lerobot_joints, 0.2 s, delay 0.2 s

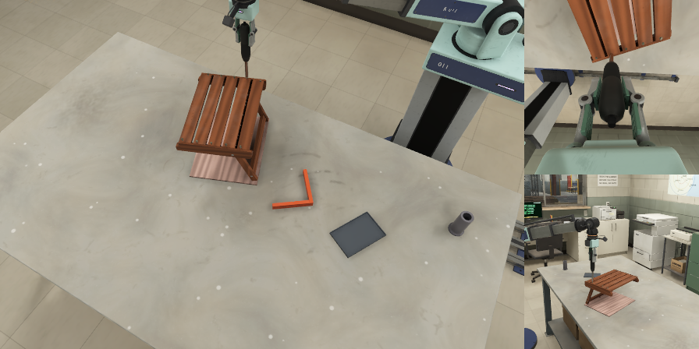R joints 53 103 165 165 -1 -103 -60, 505 -621 361, 0 0 -100, 11 -99 0, 30. Torso joints 675. Base. Camera 1379 -60 1177, -48 -27 -83, -50 87 0
{"j1.pos": 53.5, "j2.pos": 103.4, "j3.pos": 164.9, "j4.pos": 165.0, "j5.pos": -1.3, "j6.pos": -103.5, "j7.pos": -59.9, "grip.pos": 31, "t1.pos": 675.0, "forward.pos": 0.0, "left.pos": 0.0, "turn_left.pos": 0.0}

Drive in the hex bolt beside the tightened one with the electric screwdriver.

{"j1.pos": 53.5, "j2.pos": 103.2, "j3.pos": 164.4, "j4.pos": 164.4, "j5.pos": -1.3, "j6.pos": -103.2, "j7.pos": -59.9, "grip.pos": 20, "t1.pos": 675.1, "forward.pos": 0.0, "left.pos": 0.0, "turn_left.pos": 0.0}
